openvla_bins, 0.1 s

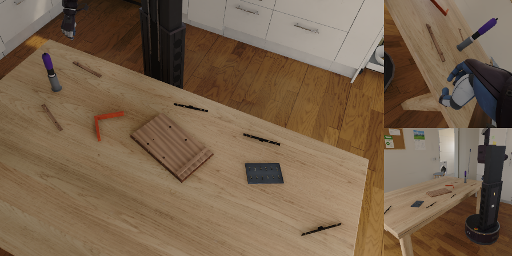R -625 -475 1784, -13 61 78, -2 79 -61, 9, tips 14 24 90, 15 55 92, 5 37 62, -9 34 55, -18 33 50. Base. Camera 1208, 6 -62 -79

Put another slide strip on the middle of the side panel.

131 135 122 121 108 119 29 128 128 128 128 128 128 128 128 128 128 128 128 128 128 128 128 128 128
